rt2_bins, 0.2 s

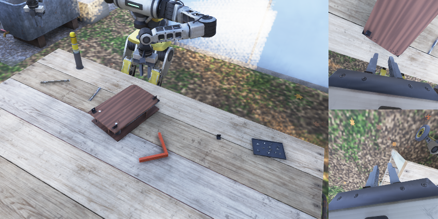R 264 -673 136, 0 0 -100, -52 86 0, 26. L 400 259 182, 1 0 -100, 17 -98 0, 30. Base. Camera 1254 793 921, -64 -31 -70, -48 87 6

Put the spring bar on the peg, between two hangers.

0 130 129 128 128 128 128 195 127 129 128 128 128 128 187 141 128 129
